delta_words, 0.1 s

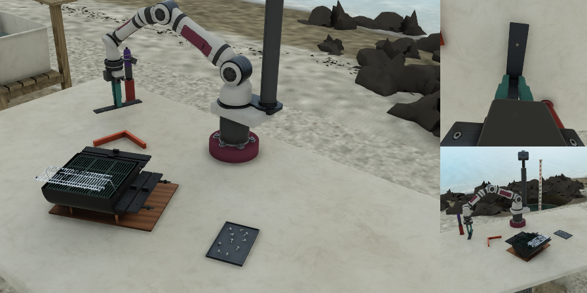R -381 781 1743, 0 100 0, -58 0 81, 17. Camera 839, 1 49 87, 100 -1 0

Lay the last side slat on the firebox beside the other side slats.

R left 9 up 44 near 23 ccw 1 close 16
